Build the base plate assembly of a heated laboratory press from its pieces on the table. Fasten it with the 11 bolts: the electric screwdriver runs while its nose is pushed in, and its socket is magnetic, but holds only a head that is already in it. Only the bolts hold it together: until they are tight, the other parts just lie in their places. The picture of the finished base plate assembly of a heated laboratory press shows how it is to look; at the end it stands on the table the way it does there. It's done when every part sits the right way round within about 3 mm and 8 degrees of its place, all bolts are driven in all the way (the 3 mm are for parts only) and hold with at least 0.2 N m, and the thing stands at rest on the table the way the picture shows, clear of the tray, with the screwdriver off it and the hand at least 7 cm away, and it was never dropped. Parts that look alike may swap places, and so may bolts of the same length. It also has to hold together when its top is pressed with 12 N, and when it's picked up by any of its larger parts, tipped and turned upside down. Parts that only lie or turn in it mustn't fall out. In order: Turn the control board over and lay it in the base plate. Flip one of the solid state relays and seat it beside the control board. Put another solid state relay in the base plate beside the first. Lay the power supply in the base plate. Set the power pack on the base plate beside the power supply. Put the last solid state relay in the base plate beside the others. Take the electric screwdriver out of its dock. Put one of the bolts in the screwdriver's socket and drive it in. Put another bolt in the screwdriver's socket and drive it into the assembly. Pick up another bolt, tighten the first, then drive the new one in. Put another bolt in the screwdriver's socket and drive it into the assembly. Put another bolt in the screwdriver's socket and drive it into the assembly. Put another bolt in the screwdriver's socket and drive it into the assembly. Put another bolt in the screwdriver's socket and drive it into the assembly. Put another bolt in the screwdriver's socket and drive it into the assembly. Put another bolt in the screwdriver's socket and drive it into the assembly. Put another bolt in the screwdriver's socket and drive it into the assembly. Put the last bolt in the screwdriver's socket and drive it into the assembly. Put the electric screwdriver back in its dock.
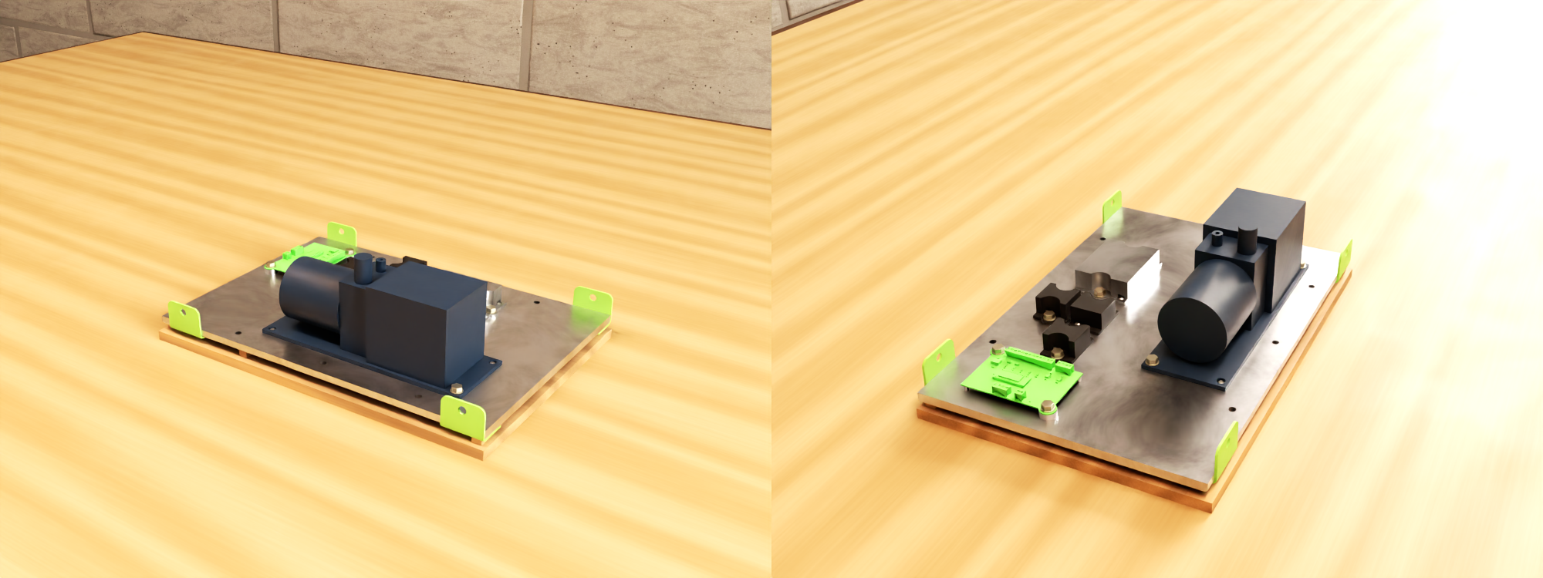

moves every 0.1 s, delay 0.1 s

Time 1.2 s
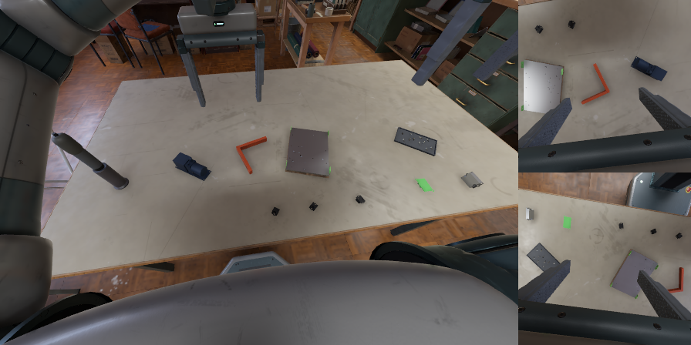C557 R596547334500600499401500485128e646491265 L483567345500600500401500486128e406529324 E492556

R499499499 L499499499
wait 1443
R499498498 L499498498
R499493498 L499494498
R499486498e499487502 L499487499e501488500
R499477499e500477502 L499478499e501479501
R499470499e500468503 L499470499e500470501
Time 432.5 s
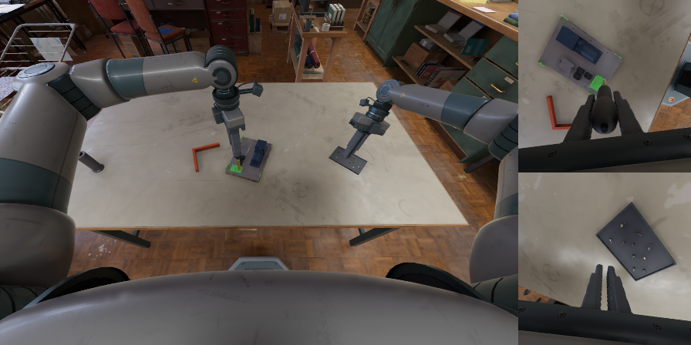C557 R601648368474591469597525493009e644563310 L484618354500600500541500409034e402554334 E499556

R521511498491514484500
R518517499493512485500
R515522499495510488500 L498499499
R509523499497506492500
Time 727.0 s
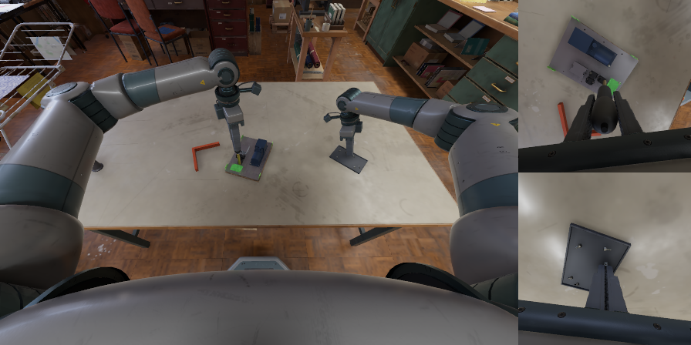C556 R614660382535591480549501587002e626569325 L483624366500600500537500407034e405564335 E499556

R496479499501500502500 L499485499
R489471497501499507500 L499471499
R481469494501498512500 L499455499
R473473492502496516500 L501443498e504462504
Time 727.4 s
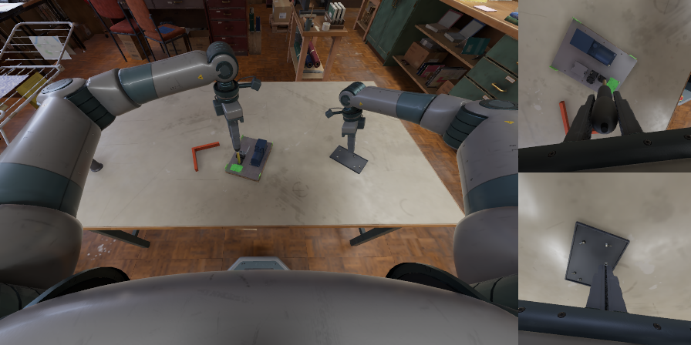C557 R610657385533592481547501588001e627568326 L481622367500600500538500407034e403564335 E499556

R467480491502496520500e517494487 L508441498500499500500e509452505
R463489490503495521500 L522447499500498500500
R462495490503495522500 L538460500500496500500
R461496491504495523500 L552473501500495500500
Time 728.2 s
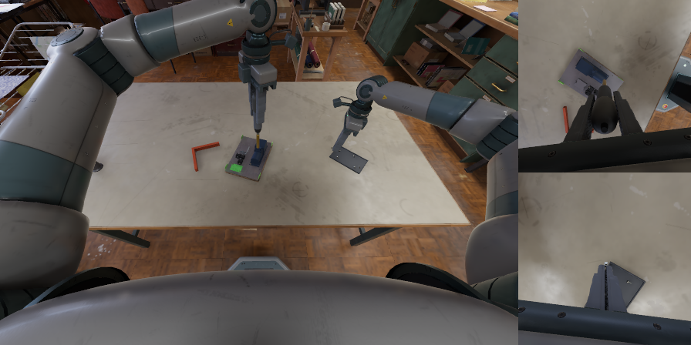C557 R587649379490599490534513593001e639567316 L502597368500600499545499411034e422544342 E499556

R462495491506496522500 L562493499501493499500
R462494491507496522500 L562494499501493499500
R461494491507496522500 L559493500501494499500
R462494491507495522500 L554493500501494499500
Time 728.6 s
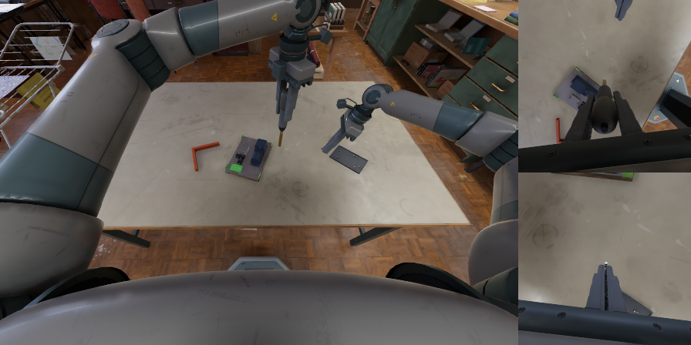C557 R575646374463593496525514596001e646570306 L528593367500600499552499414034e445540343 E499556

R462494491508495522500 L545493500501495499500
R462494491508496522500 L533495500
R461494491509496522500 L520499499501498500500
R461493491509496521500 L509506499
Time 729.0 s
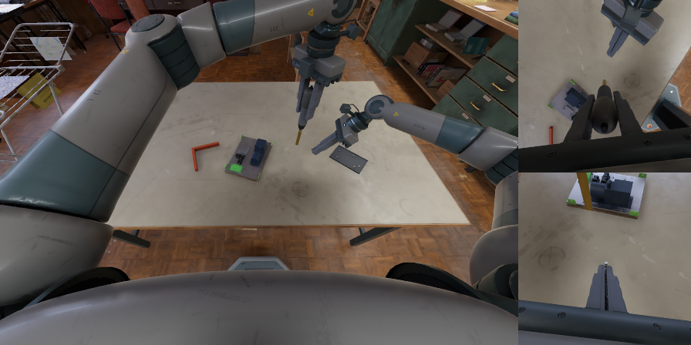C557 R562644371441581501517511598001e648575300 L543592367501600500556499417034e461538342 E499556

R463492491509497520500e501520488 L503511498
R467493492508498518500 L500514499
R473494492507498516500 L499512499500500499500
R480496493505499512500 L499508499
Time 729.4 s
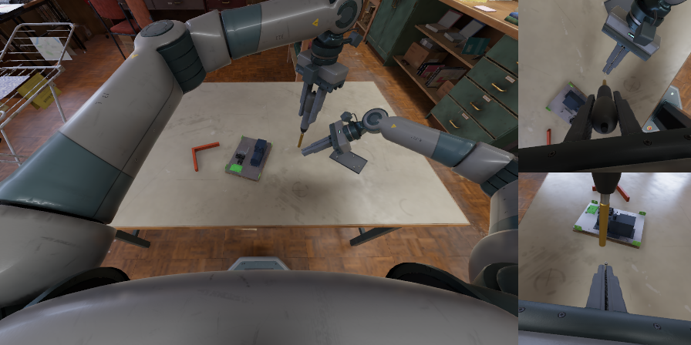C557 R552643369426567506512505599001e649582296 L544596367500600500557500418034e464540342 E499556

R487496495503499508500
L499501498
R496498498501500502500
L498500499
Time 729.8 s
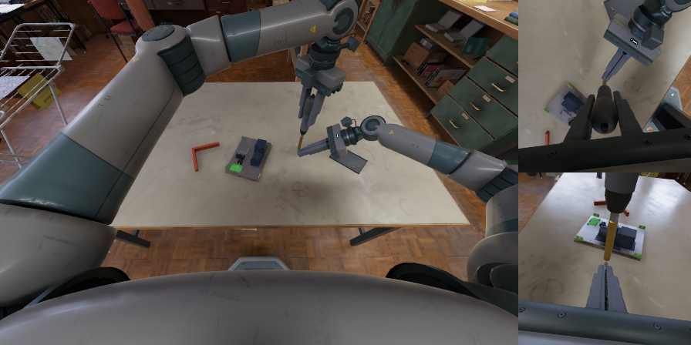C557 R547642367418557507510502599001e649587294 L545598367501600500557500418034e463542342 E499556

hold
hold
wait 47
L499499499500502500500
L499500499500507500500
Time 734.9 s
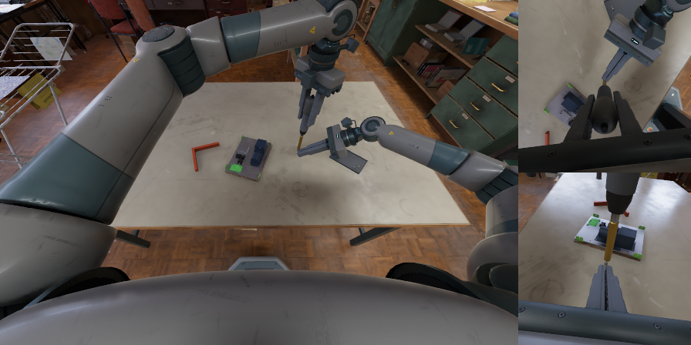C557 R546642367418557508510501599001e649587293 L544599367501600500557500418034e463542342 E499556

L499502499500512501500
R500498499 L499503499500515501500
L499504499500516501500
L499503499500516500500
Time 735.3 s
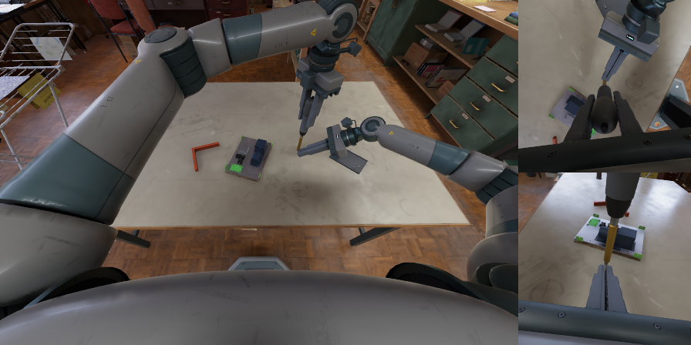C557 R547642367418557508510501599001e649587293 L544600367500600500545500411034e464543342 E499556

L499503499500514500500
L499501499500509500500
L499500500
L499500500
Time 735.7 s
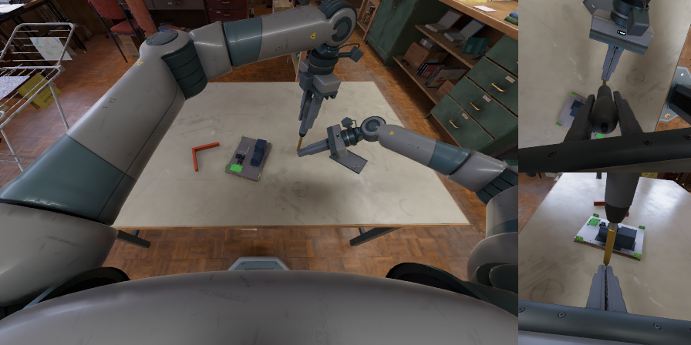C557 R547642367418557508510501599001e649587293 L545602367500600500532500405034e464543342 E499556

hold
L497500498
L497499497
L499499496
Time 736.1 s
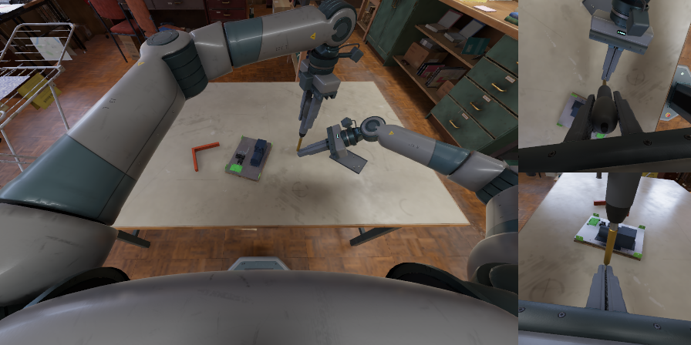C557 R547642367418557508510501599001e649587293 L544602367500600500531500405034e464544342 E499556

L501499497
L502500499
L500500501
L498500501
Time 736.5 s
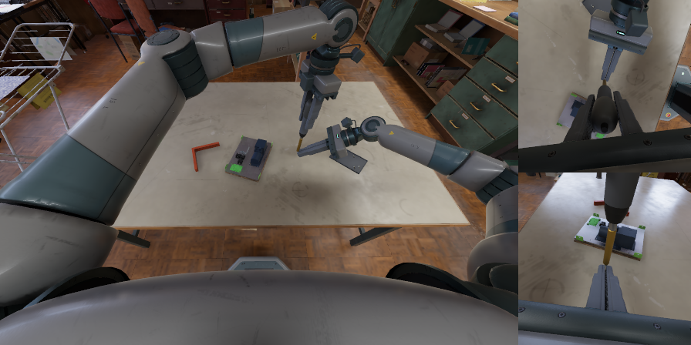C557 R547642367418557508510501599001e649587293 L545602367499600500531500405034e464543342 E499556

L496499500
L497498499
L498499498501501500500
L499499498501503501500
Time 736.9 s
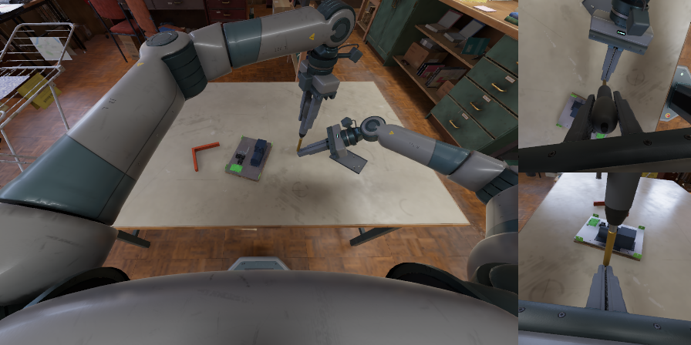C557 R546642367418557508510501599001e649587293 L544602367500600499531499405034e464544342 E499556

L499499498500505501500
R499498499 L499499499500507501500
L499499499500506500500
hold
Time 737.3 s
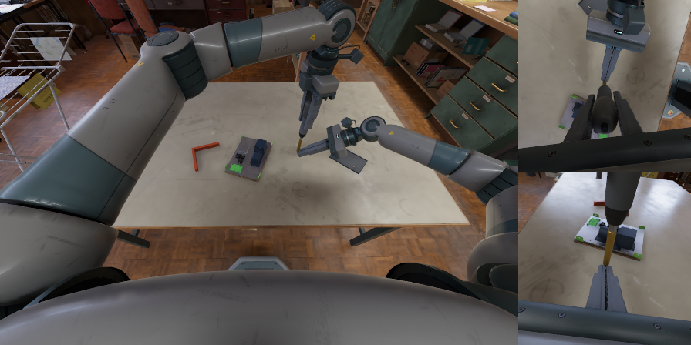C557 R546642367418557508510501599001e649587293 L545602367500600499527499404034e464544342 E499556

hold
hold
hold
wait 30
R499499499500500500514
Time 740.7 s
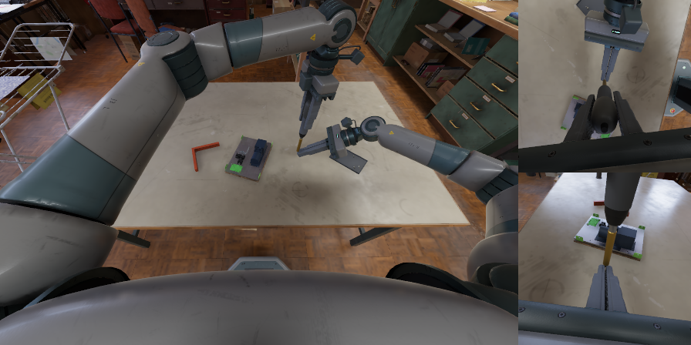C557 R546642367418557508510501599001e649587293 L545602367500600500524500403034e464544342 E499556

R499499499500500500508
R499499499500500500497
hold
R499499499500500500497
